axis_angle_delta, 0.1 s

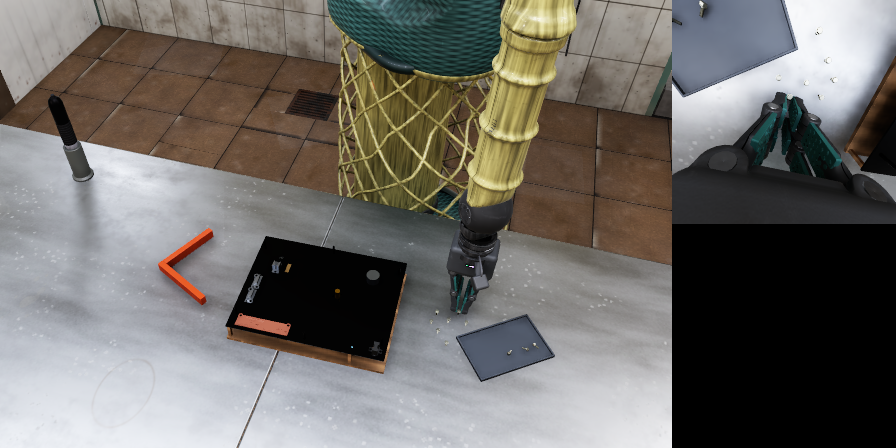R 566 -336 787, 2 -5 -100, -73 -69 2, 7. Base. Camera 1094 -893 1762, -60 33 -73, 48 88 0

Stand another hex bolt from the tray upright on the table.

position: 0.0 -0.1 -0.2; rotation: -0.71 0.62 -0.33 0.1; gripper: 0.8
base: 0.0 0.0 0.0
